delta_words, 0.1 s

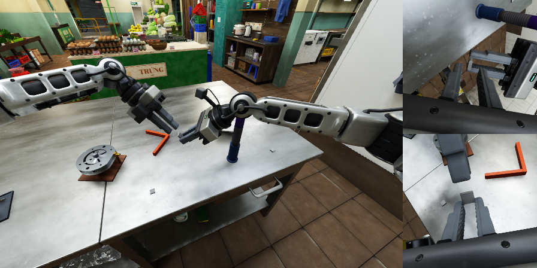R -52 310 351, -76 64 13, 17 1 98, 17. L -94 276 360, 66 74 -12, 73 -67 -14, 24. Base. Head 0 40. Camera 485, 0 64 77, 100 0 0

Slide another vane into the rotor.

R right 0 close 5 L right 3 down 2 near 1 tipaway 0 open 2 B500500500
